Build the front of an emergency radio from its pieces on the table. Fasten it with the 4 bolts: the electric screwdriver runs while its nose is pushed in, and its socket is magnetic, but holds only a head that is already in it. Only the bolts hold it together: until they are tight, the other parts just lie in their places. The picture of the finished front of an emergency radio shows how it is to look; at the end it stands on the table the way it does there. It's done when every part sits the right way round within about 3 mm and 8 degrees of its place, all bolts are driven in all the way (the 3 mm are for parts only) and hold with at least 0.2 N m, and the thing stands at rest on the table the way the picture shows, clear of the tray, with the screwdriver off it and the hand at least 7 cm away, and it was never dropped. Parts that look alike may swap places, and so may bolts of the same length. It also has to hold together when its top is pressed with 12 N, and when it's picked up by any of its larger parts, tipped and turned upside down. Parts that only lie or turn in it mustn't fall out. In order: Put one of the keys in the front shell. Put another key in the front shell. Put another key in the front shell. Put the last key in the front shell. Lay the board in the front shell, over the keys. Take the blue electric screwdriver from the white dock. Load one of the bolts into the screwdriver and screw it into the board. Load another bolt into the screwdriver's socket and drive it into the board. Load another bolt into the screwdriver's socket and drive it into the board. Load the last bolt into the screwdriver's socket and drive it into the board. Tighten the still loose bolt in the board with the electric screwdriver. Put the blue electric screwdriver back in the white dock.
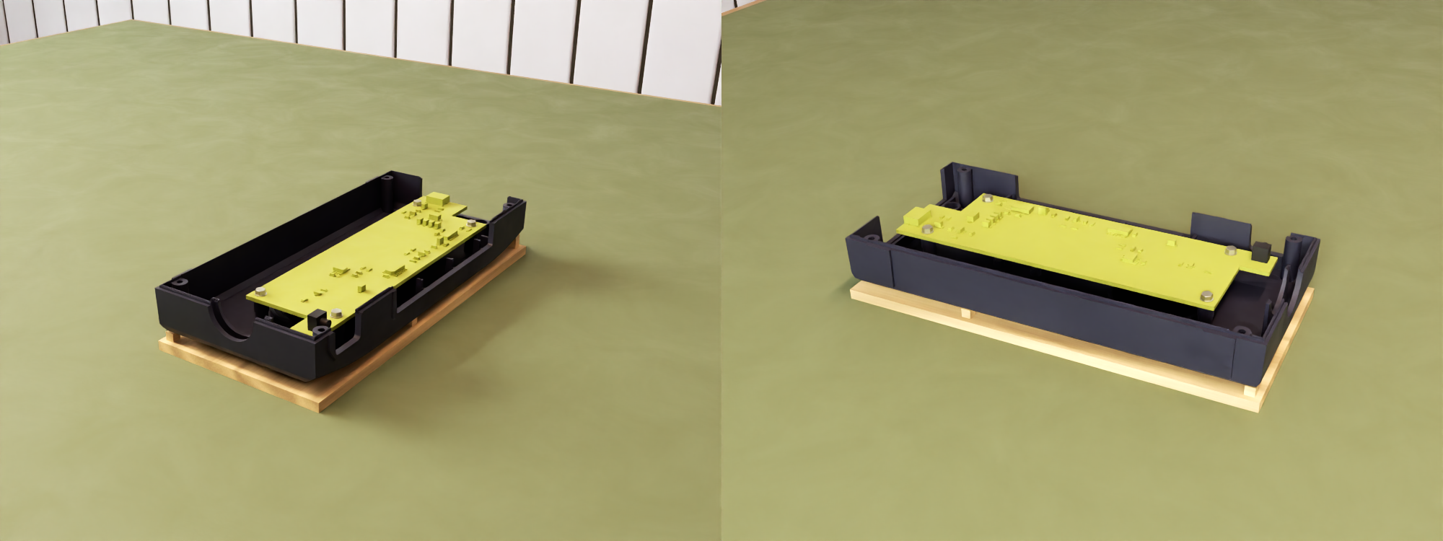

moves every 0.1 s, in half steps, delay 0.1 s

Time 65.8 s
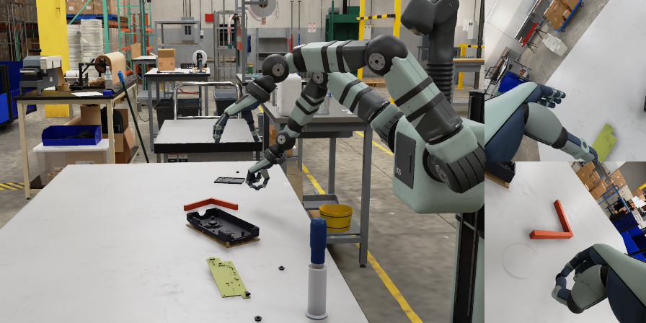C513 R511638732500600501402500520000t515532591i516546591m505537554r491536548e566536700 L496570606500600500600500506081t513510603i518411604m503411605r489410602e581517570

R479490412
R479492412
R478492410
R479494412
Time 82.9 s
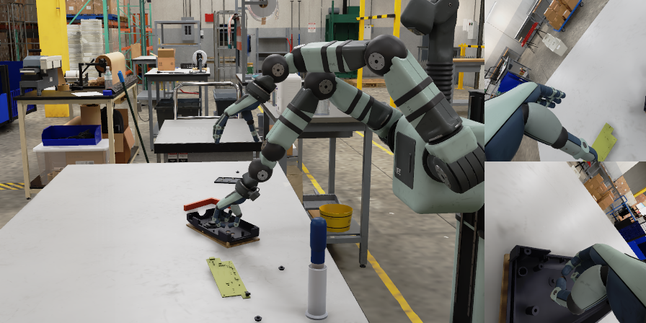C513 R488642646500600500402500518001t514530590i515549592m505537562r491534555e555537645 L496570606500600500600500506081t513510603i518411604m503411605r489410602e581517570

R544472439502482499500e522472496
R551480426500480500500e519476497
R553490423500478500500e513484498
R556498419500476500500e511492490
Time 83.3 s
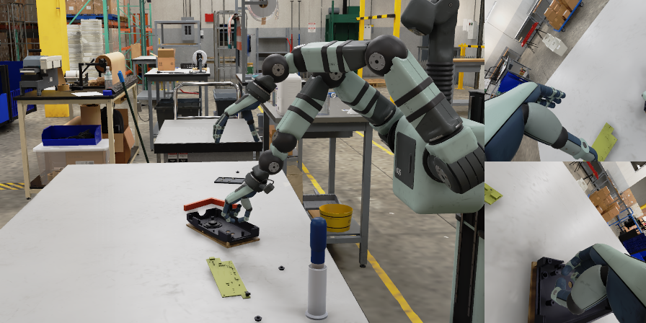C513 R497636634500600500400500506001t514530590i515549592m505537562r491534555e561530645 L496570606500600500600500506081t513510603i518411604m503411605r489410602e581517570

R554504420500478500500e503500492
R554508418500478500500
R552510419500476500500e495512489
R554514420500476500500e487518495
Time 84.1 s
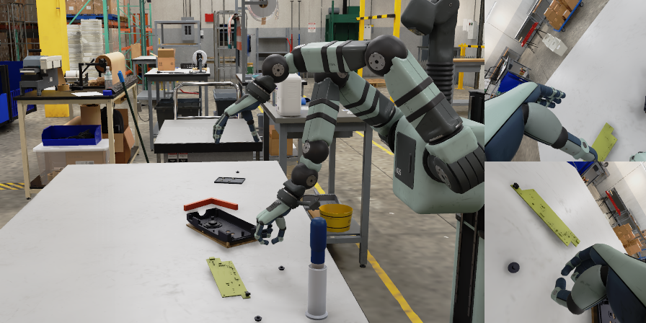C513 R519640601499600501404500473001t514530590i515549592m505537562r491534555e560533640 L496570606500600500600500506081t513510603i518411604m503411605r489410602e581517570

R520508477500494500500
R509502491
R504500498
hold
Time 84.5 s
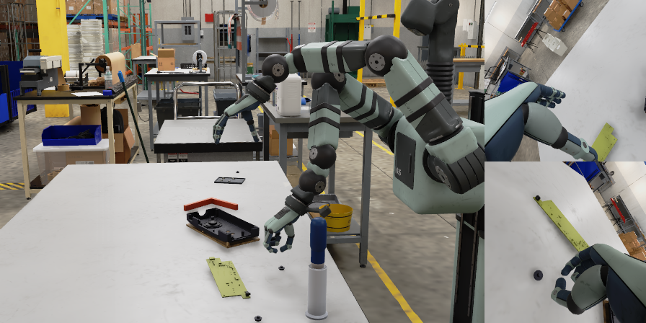C513 R523642595499600501405500468001t514530590i515549592m505537562r491534555e559536638 L496570606500600500600500506081t513510603i518411604m503411605r489410602e581517570

hold
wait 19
R504502498
R504506494
R505516488e484522499
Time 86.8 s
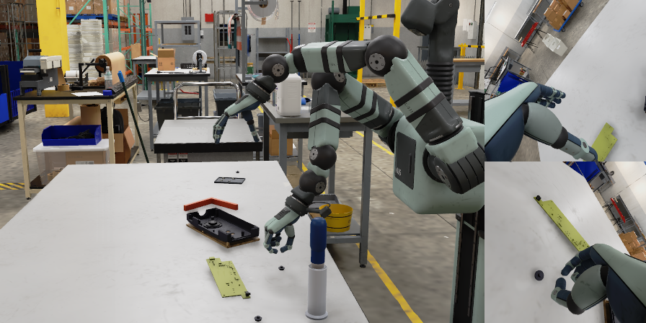C513 R523643594499600500405500468001t514530590i515549592m505537562r491534555e559536638 L496570606500600500600500506081t513510603i518411604m503411605r489410602e581517570

R508524485e475536503
R508526485e474540506
R506526486e476540505
R506522490 L503498501
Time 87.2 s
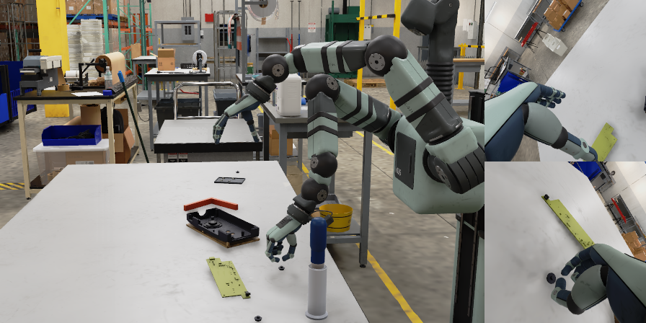C513 R524648591499600500405500468001t514530590i515549592m505537562r491534555e555543638 L496570606500600500600500506081t513510603i518411604m503411605r489410602e581517570

R505516497
R504510500
R502506499
hold
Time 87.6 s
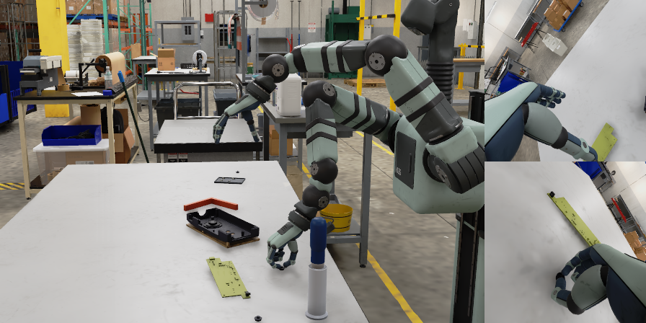C513 R525651590499600500405499468000t514530590i515549592m505537562r491534555e553547637 L496570606500600500600500506081t513510603i518411604m503411605r489410602e581517570

R503502501499500498500i500501500
Ri500499500
R503500501t500504500i500496500
hold
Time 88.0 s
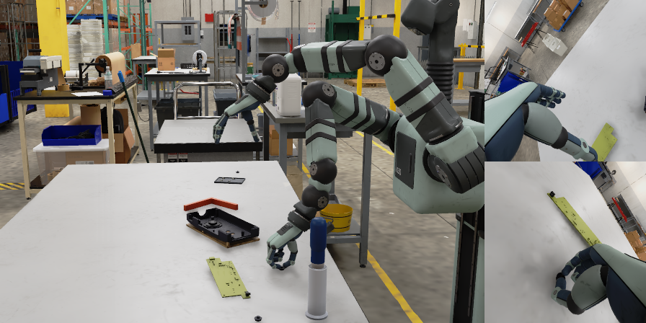C513 R524651590500600500405500468000t514530590i515548591m505537562r491534555e553547638 L496570606500600500600500506081t513510603i518411604m503411605r489410602e581517570

Rt500504500i500498501
Rt500500499i500499499
Rt501503498i501497498m500500499r500500499
Rt501505496i501494496m500500497r500500497
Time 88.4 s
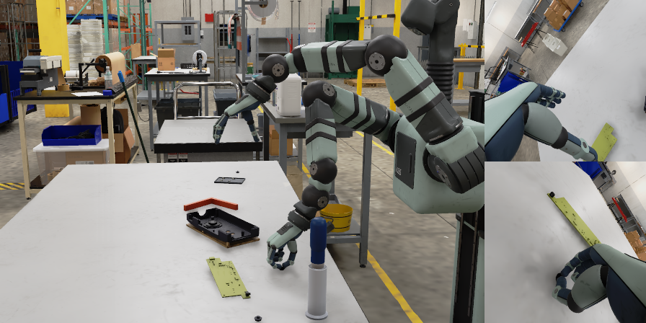C513 R525651590500600500405500468000t514532591i515547592m505537562r491534555e553547638 L496570606500600500600500506081t513510603i518411604m503411605r489410602e581517570

hold
Ri501494497m500500497
R500498500m500500497r500500498
R500496500r500500498
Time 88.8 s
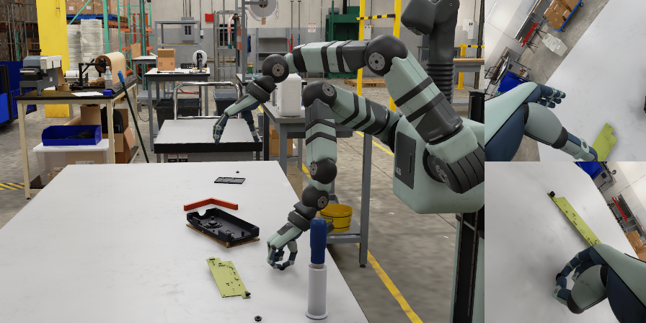C513 R525652590500600500405500468000t515532590i516547591m505537559r491534552e553547638 L496570606500600500600500506081t513510603i518411604m503411605r489410602e581517570

R500490500m500500497r500500498
R502484499r500500498
R502478499m500500498r500501498
R503474501m500500498r500501498
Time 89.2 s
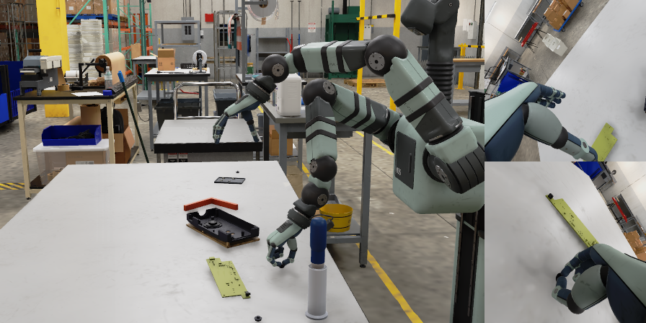C513 R524649590500600500405500468000t515532590i516546591m505537555r491534550e553546638 L496570606500600500600500506081t513510603i518411604m503411605r489410602e581517570

R501478502m500500498r500501498
R501486502t501506498m500501498
R502492499r500501499
hold
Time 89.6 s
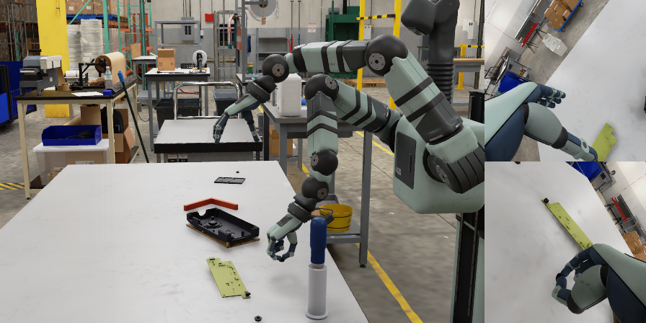C513 R524646590500600500405500468000t515532590i516546591m505538553r491535548e554543639 L496570606500600500600500506081t513510603i518411604m503411605r489410602e581517570

Rr500501499
R503498501
hold
hold
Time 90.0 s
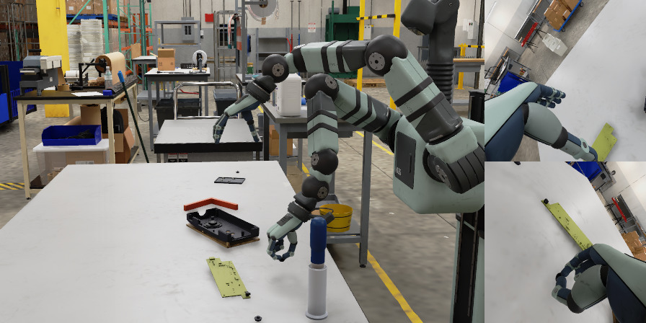C513 R524645590500600500405500468000t515532590i516547591m505538553r491536547e554543639 L496570606500600500600500506081t513510603i518411604m503411605r489410602e581517570

hold
hold
hold
Rt500505497
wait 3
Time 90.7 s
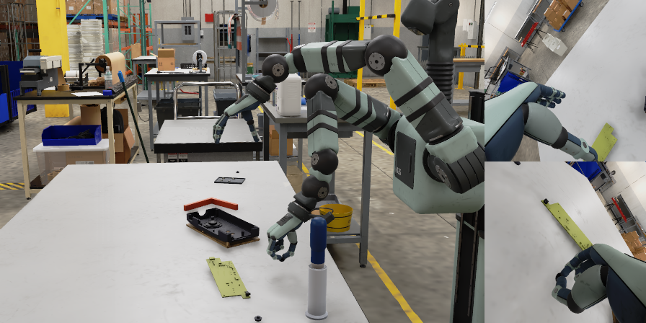C513 R524645590500600500405500468000t515532590i516547591m505538553r491536547e554543639 L496570606500600500600500506081t513510603i518411604m503411605r489410602e581517570

hold
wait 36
Rt500505498i501494496
Rt500504498
R501498502i501495497
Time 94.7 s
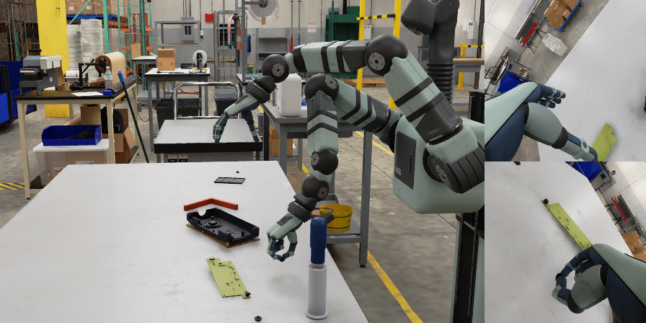C513 R524645590500600500405500468000t514532590i516547591m505538553r491536547e554543639 L496570606500600500600500506081t513510603i518411604m503411605r489410602e581517570

R498496505t500503498
R495492512500502500500t500503499i501496498
R490488520500504500500r500500501
R482484531500508500500m500500501
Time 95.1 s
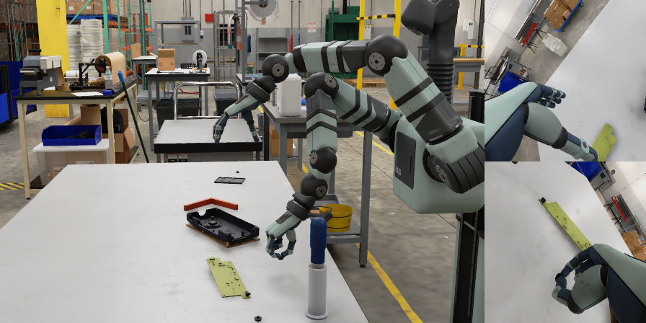C513 R523644592500600500405500469000t514532590i516546591m505538553r491536547e554542640 L496570606500600500600500506081t513510603i518411604m503411605r489410602e581517570

R474480542500512500500
R466478554501514502500
R463478565501514502500r500500501
R458478569500516500500m500499501
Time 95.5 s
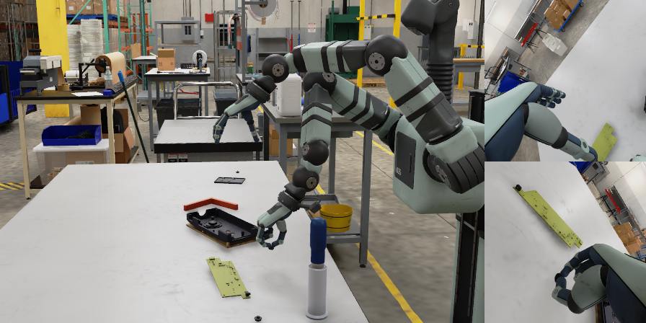C513 R517640602500600500403500477000t514531591i516546591m505538554r491536547e554539647 L496570606500600500600500506081t513510603i518411604m503411605r489410602e581517570

R456480570500518500500
R455486573500518500500e494500556
R455488573500516500500
R454490574500516500500
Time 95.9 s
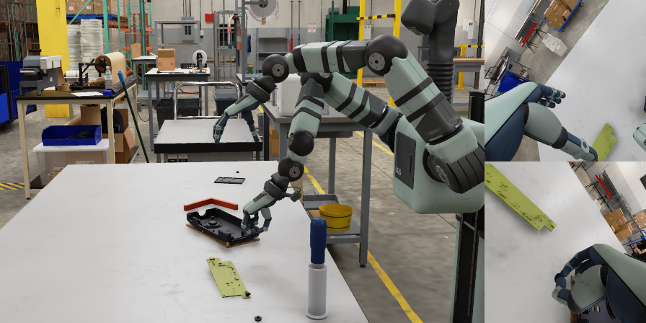C513 R507637618500600500401500490000t514531591i516546591m505537554r491536548e553537658 L496570606500600500600500506081t513510603i518411604m503411605r489410602e581517570

R453490572501518502500
R455490571501518502500t501504498
R456492570500516500500i500498499
R456496570500518500500
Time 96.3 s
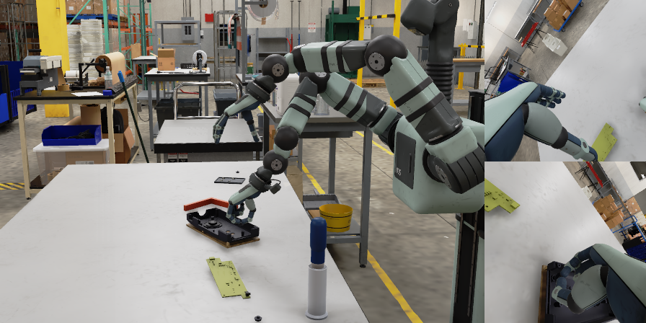C513 R497635633500600500400500503000t514531591i516546591m505537554r491536548e553537668 L496570606500600500600500506081t513510603i518411604m503411605r489410602e581517570

R458500569500518500500
R460506564501516502500
R465514555501514502500
R473522544500510500500
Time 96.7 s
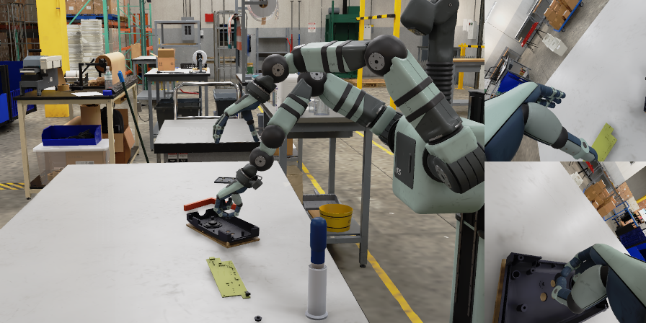C513 R488636648499600500401499515000t514532591i516546591m505537554r491536548e553539675 L496570606500600500600500506081t513510603i518411604m503411605r489410602e581517570

R482528527500506500500
R493530512
R499526503
R501516497
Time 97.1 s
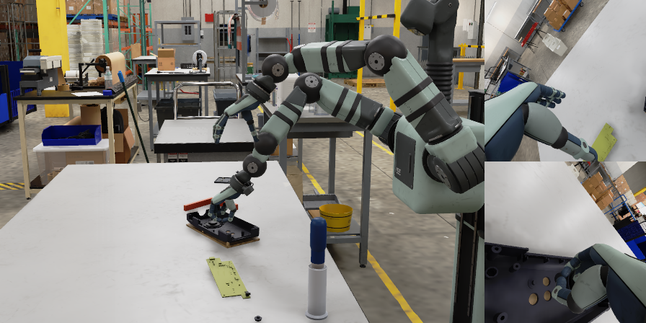C513 R484643654500600500402500519000t514532591i516546591m505537554r491536548e550544676 L496570606500600500600500506081t513510603i518411604m503411605r489410602e581517570

R503510496
R503504496
hold
hold
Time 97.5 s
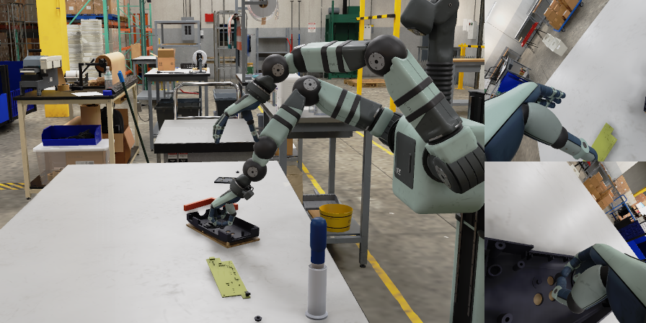C513 R484645653500600500402500519000t514532591i516546591m505537554r491536548e549546676 L496570606500600500600500506081t513510603i518411604m503411605r489410602e581517570

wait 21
Rt501504497
hold
hold
R502500499
